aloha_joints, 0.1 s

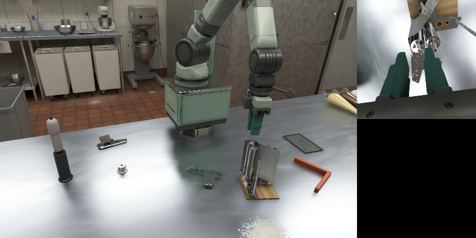R joints -25 31 -23 119 21 33 96, 411 17 202, 0 0 -100, 95 -32 0, 24. Camera 975 -466 579, -84 32 -44, 35 94 1
[-0.436, 0.542, -0.398, 2.080, 0.373, 0.583, 1.668, 0.26]

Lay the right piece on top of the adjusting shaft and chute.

[-0.416, 0.540, -0.386, 2.076, 0.378, 0.593, 1.643, 0.22]
